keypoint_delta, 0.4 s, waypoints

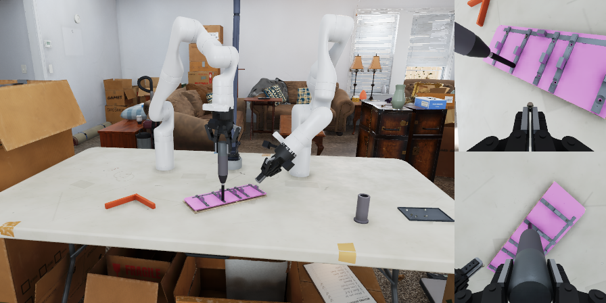R -15 314 1150, 0 100 1, -92 -1 39, 37. L 130 438 1171, -68 72 -8, 47 52 72, 2. Camera 542, 0 28 96, 100 0 0

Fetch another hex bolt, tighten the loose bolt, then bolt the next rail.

R500504500466499514534500486 L456522524481481498495493497
